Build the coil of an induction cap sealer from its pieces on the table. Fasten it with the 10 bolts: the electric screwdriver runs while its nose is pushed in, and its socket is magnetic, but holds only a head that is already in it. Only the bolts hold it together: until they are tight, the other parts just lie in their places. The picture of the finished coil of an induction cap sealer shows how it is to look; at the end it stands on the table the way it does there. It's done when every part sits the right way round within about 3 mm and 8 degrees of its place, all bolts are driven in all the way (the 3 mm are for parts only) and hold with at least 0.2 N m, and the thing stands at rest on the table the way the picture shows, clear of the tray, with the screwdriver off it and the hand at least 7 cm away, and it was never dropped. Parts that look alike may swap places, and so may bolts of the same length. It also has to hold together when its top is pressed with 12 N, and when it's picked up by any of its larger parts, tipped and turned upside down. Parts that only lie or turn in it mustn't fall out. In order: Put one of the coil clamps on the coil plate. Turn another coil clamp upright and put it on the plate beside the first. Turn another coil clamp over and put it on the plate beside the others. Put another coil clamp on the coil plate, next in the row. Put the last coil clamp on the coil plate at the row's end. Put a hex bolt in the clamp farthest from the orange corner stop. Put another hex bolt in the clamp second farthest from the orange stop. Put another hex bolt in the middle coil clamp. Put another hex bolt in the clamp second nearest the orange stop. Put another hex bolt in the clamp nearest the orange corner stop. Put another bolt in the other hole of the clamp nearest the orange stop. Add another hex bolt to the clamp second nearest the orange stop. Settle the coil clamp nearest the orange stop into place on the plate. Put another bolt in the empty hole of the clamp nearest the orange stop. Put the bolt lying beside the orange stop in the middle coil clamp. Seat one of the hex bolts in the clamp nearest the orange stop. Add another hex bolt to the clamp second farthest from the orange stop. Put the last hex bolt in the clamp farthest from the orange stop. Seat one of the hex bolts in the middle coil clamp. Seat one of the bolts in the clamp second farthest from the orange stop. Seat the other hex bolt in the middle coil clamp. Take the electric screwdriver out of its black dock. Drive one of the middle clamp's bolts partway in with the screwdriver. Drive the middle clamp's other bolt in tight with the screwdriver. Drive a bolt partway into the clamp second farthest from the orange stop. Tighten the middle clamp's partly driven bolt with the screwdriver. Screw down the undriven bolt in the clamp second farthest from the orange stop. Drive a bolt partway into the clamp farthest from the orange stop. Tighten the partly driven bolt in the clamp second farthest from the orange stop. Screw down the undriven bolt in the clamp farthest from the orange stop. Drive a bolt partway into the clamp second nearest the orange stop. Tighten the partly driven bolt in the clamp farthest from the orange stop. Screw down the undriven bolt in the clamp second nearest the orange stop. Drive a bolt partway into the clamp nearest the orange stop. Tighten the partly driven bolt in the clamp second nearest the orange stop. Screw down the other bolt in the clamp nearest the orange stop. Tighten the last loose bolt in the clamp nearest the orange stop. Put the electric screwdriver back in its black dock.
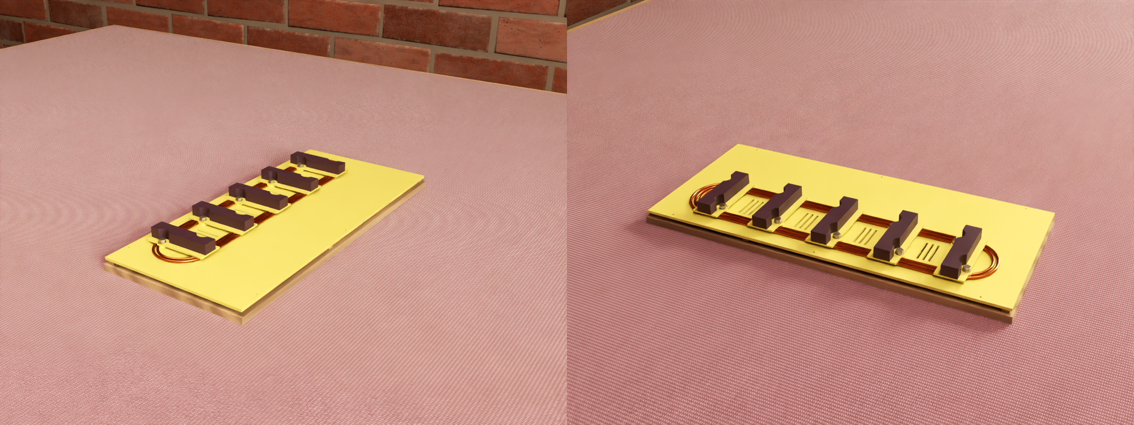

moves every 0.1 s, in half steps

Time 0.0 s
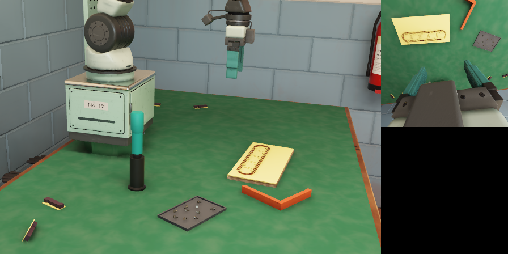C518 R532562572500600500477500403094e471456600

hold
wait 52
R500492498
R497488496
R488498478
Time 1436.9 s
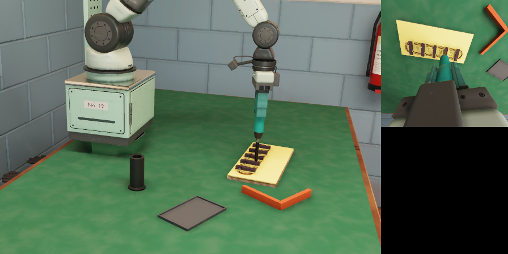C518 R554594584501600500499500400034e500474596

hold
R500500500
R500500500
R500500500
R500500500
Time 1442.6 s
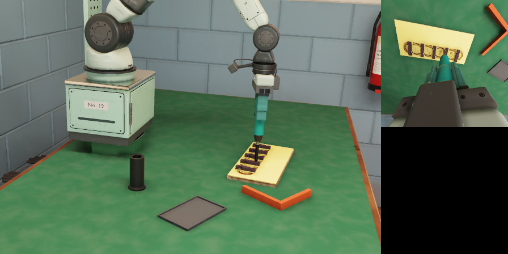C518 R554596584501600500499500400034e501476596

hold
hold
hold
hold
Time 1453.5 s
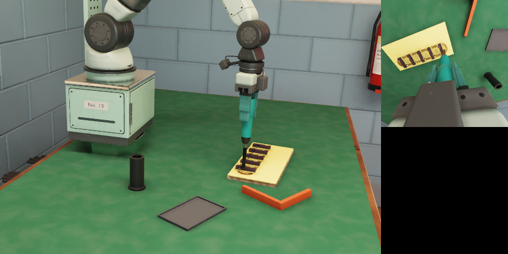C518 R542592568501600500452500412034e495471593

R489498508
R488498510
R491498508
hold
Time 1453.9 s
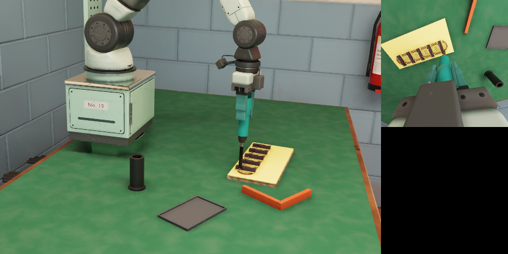C518 R540592570501600499452500412034e494470594

hold
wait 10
R502500502
R502502502498500502500
hold
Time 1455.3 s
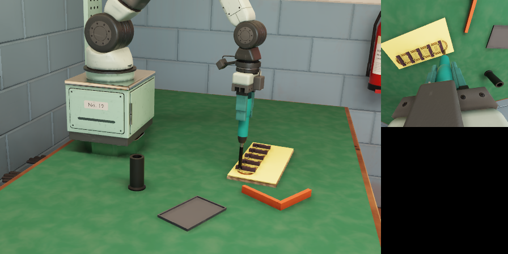C518 R541593570500600499452499412034e495471595

R500502500
R500502500
R500502500
hold
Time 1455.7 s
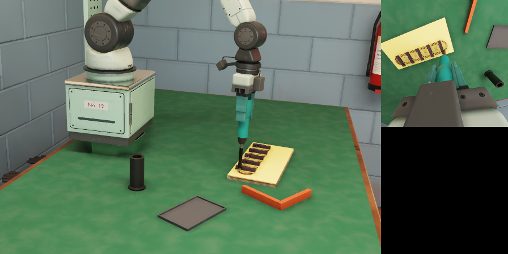C518 R541594570500600499452499412034e496471595

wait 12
R500498502
hold
hold
hold
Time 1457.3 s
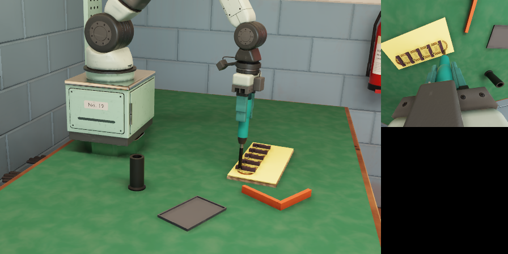C518 R541594571500600499452499412034e496471595

hold
hold
hold
hold
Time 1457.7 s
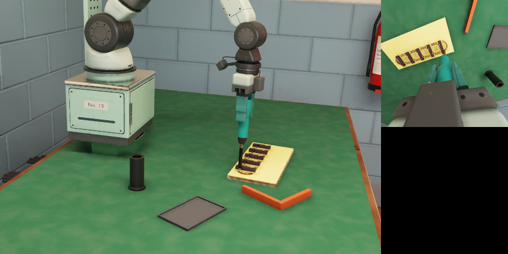C518 R541594571500600499452499412034e496471595

hold
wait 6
R500498500498500500500
hold
hold
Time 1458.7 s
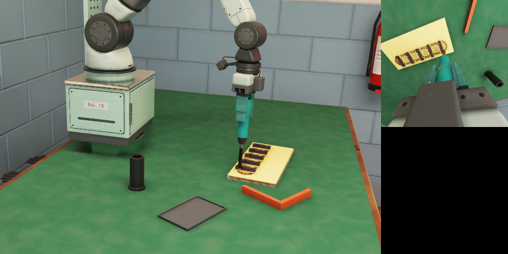C518 R541594571499600498452498412034e496471595

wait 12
R500500500
R500502500
hold
R500500500
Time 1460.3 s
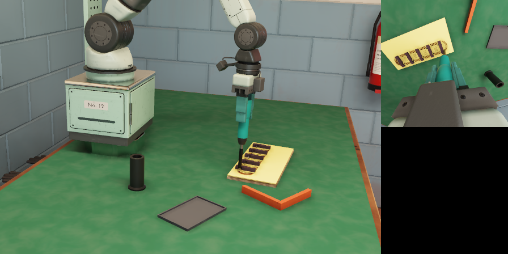C518 R541594571499600498452498412034e496471595

R500500500
R500500500
R500500500
hold
hold
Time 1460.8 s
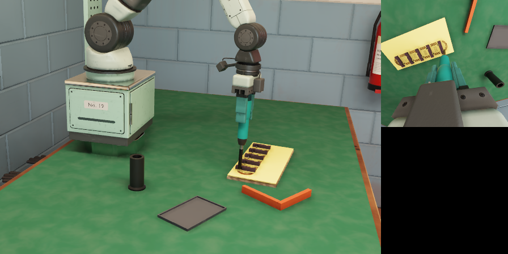C518 R541594571499600498452498412034e496472595

hold
hold
hold
hold
hold
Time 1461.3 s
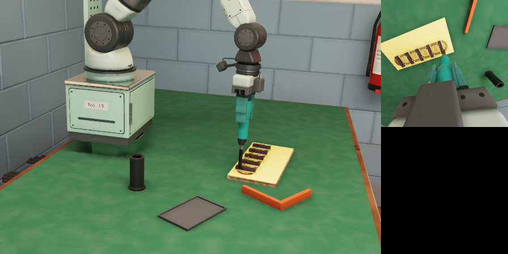C518 R541594571499600498452498412034e496472595

R500498502
R502498502
hold
hold
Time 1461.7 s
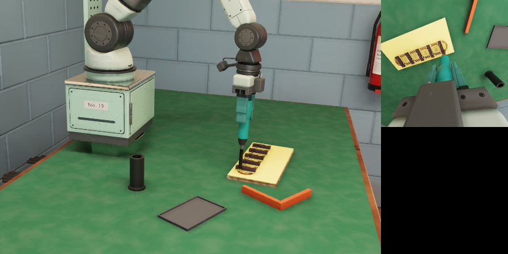C518 R541594571499600498452498412034e496472595

R500500500
hold
hold
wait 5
R500500500
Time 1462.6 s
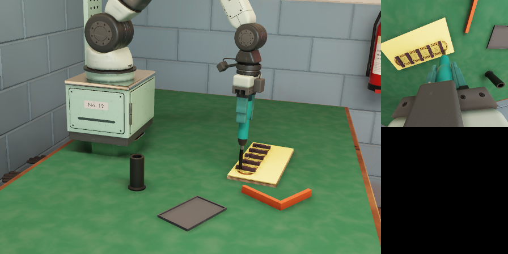C518 R541595571499600498452498412034e496472595

R500504500
R500508500
R500510500
hold
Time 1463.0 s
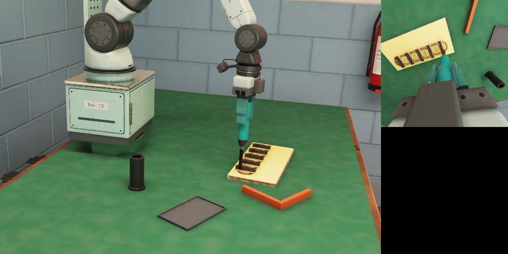C518 R541595571499600498452498412034e497472595

hold
hold
R498506502
hold
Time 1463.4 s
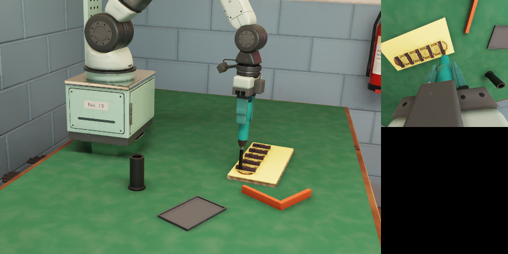C518 R541595571499600498452498412034e497472595

R500506500
R500508500
hold
hold
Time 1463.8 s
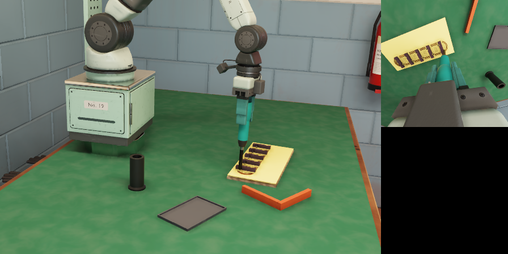C518 R541596571499600498452498412034e497472595

hold
hold
hold
hold
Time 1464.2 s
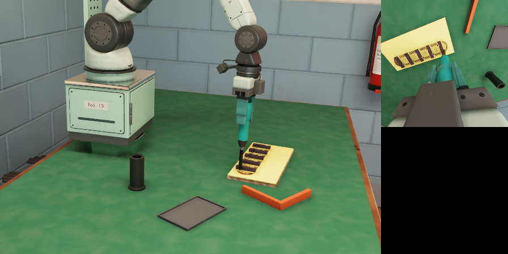C518 R541596571499600498452498412034e497472595

R498500500
R498496500
hold
hold
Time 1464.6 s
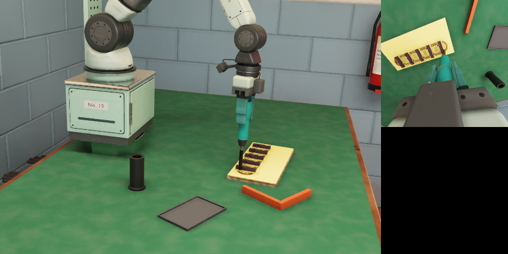C518 R541595571500600498452498412034e497472595

hold
hold
hold
hold
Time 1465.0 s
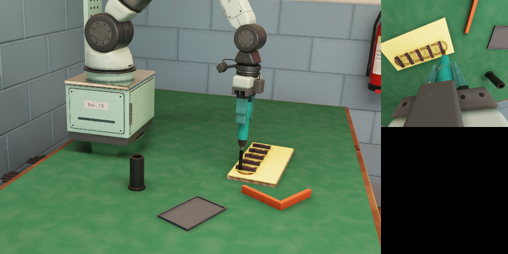C518 R541595571500600498452498412034e497472595

hold
hold
hold
hold
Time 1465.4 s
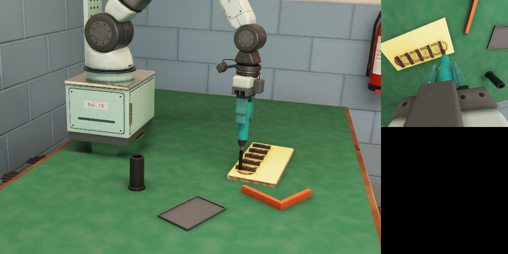C518 R541595571500600498452498412034e497472595

hold
hold
hold
hold
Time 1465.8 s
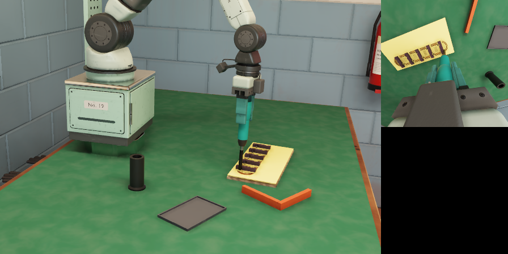C518 R541595571500600498452498412034e497472595

hold
R497500496504500497500
R495502493507500497500
R496502491507500497500
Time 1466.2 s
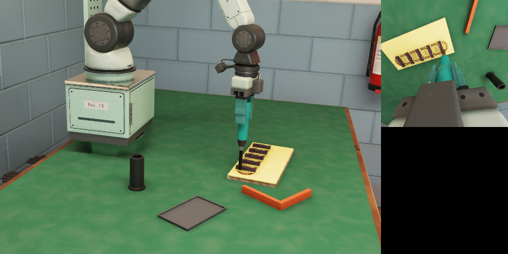C518 R540595570501600501452501412034e495472592

R496502491507500497500
R495504485511500496500
R492504481513500495500
R490504479515500495500
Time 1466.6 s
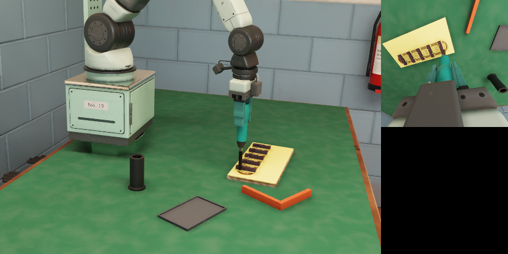C518 R539595567504600509452510413034e493472585

R490504479515500495500
R490504478515500495500
R492506479515500495500e480514449
R492506477515500495500
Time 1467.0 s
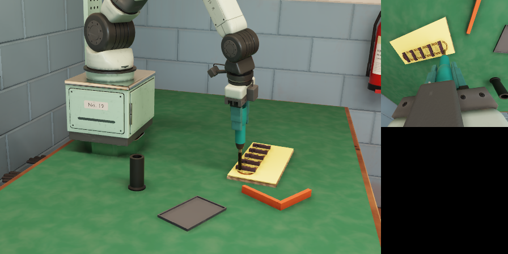C518 R537596562510597522453524415034e488475573

R492506479513500495500
R492506479515500495500
R492506479515500495500
R492506481513500495500
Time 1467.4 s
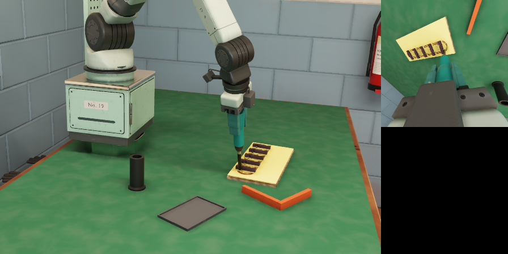C518 R536597558514593533455536418034e483479563

R493504483511500496500
R495502485509500496500
R498502488508500499500
R499500494506500499500
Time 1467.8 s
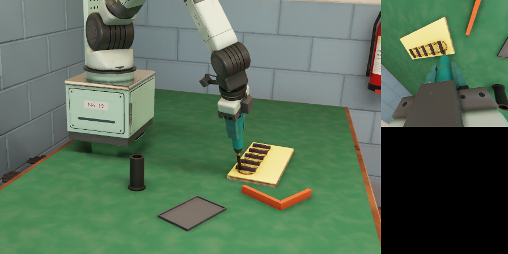C518 R534598555516590541456543422034e481482557

R499498496
R497494496502500498500
R497490496
R498484498500500500500
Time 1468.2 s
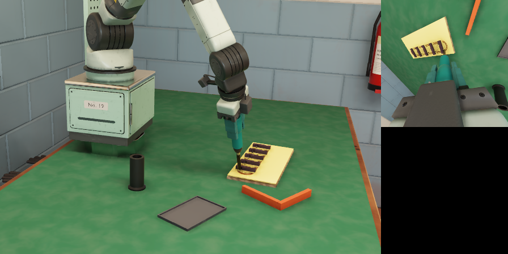C518 R534598554517589542456545422034e480482557

R501480504496500503500
R509476527487502506500
R519472547477502508500
R524474565471500509500
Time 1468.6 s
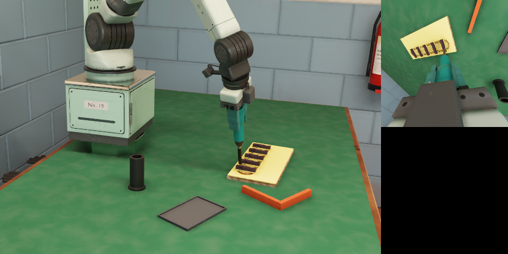C518 R536593560514593533454535419034e482475566

R525482569472500511500
R528488572470500512500
R530492574470498512500
R527498568474498511500
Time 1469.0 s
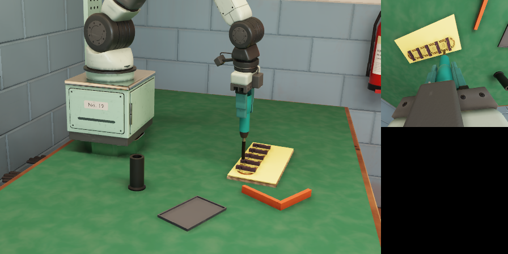C518 R542590575505599511452512413034e490469588

R521506557477500508500
R514508534487500505500
R506508513
hold
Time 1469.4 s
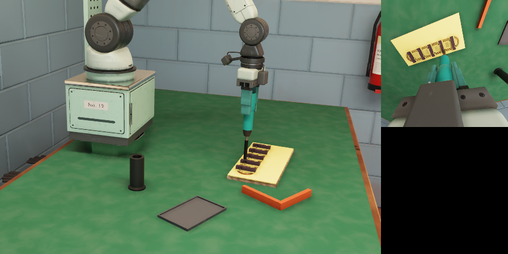C518 R545592583501600500452500412034e496470599

R500500500500500500500
hold
hold
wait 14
R497498496
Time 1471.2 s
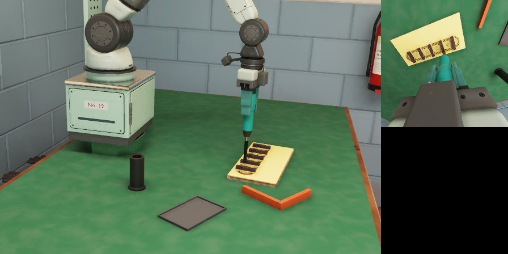C518 R545592583501600500452501412034e496470599

R497498494
hold
hold
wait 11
R500502500
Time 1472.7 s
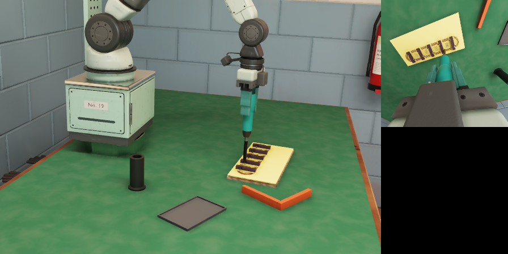C518 R545592582501600500452501412034e496470599

R500506500
R500508500
R500508500
R500508500
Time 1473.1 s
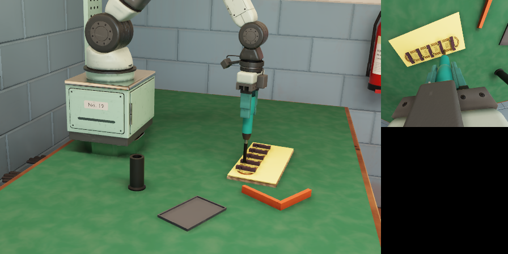C518 R545594582501600500452500412034e497471598

R500508500
R500508500
R498508500
hold
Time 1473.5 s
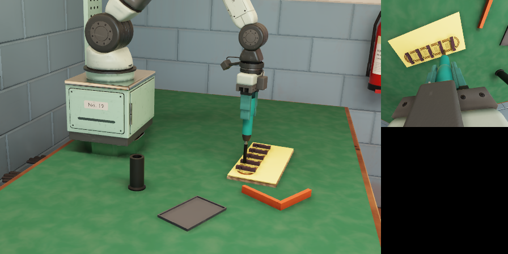C518 R545595582501600500452500412034e497472598

R498506500
R500506500
R500506500
hold
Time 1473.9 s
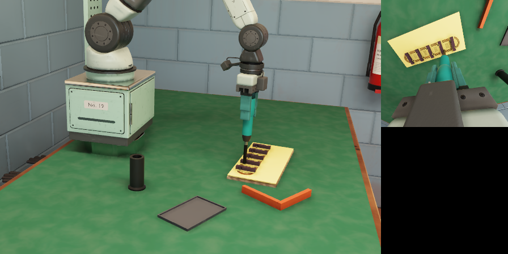C518 R545596582501600500452501412034e498472598

R498506500
hold
R498508500
hold
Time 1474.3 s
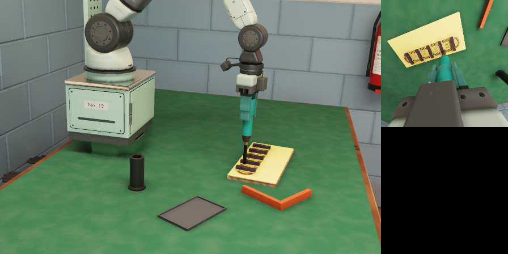C518 R545596582501600500452501412034e498472598

hold
hold
R500506500
hold
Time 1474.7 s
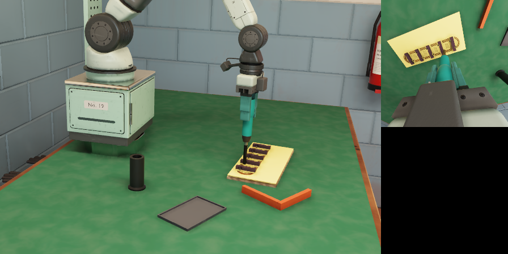C518 R545596582501600500453500412034e498472598

hold
R498502498
R498498500
R498498500
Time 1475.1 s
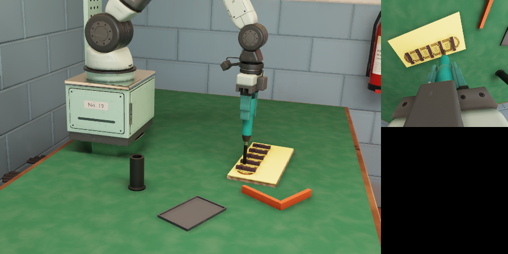C518 R545596582501600500452501412034e497472598

hold
hold
hold
hold
hold
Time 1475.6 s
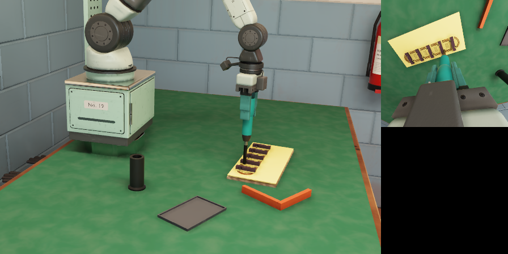C518 R545596582501600500452501412034e497472598

hold
hold
hold
hold
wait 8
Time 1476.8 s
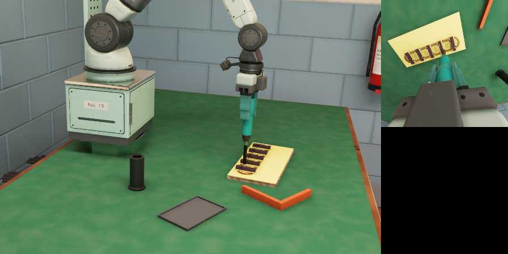C518 R545596582501600500452501412034e497472598

hold
hold
hold
hold
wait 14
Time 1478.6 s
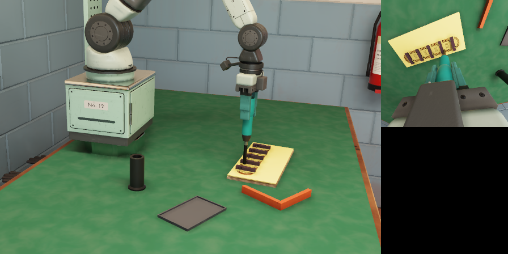C518 R545596582501600500452501412034e497472598

hold
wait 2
R500502498
R497504496502500500500
R497504493506500499500
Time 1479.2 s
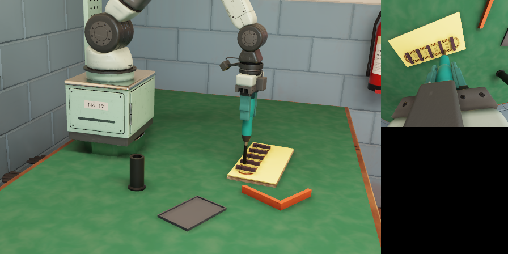C518 R545596582502600502452502412034e497472597

R496502489507500497500
R495504485509500496500
R492504481513500495500
R492504479515500495500
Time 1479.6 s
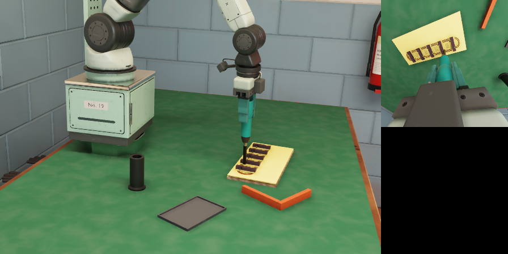C518 R543596578506599512453513413034e494472589

R492506479513500495500
R492506479513500495500
R492506479515500495500
R492506479515500495500
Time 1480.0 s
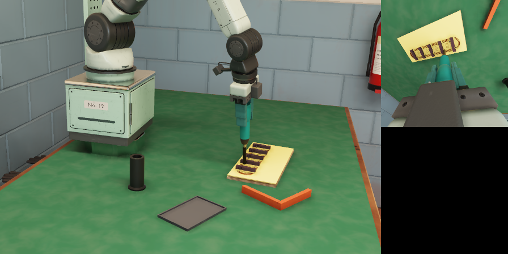C518 R542597574510597524454526415034e490474577

R492506479513500495500
R492508481513500495500
R492506479513500495500
R492506481513500495500
